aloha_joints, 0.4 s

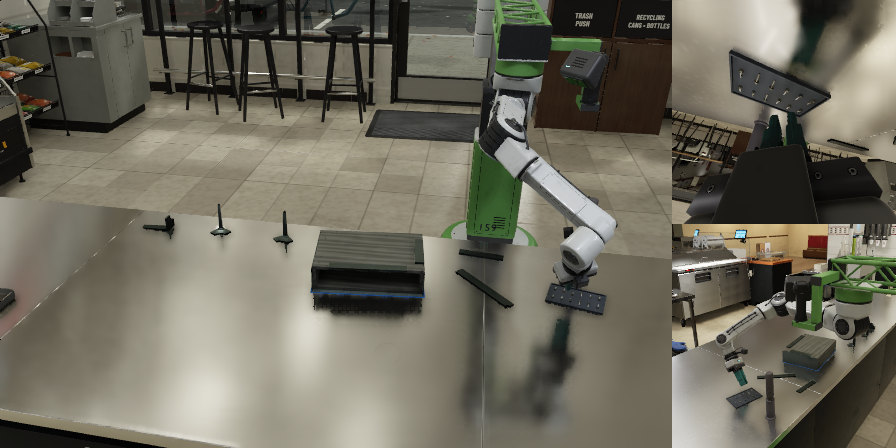R joints 13 94 -120 77 138 -80 26, 784 165 66, -60 10 -79, 25 -92 -31, 11. Torso joints 374. Base. Camera 2297 -166 965, -87 -18 -45, -20 98 -1
[0.224, 1.648, -2.098, 1.336, 2.406, -1.391, 0.461, 0.12, 0.374, 0.000, 0.000, 0.000]

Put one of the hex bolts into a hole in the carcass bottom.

[0.228, 1.525, -2.023, 1.142, 2.534, -1.562, 0.816, 0.12, 0.369, 0.000, 0.000, 0.000]
